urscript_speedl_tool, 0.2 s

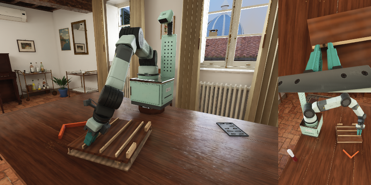R -206 340 552, -47 87 17, 36 0 93, 17. Camera 406, 0 24 97, 100 1 0

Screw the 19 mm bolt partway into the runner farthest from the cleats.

speedl(in_tool([0.012, 0.000, -0.008, -0.01, -0.64, 0.00]), a=5)
rq_move(208)
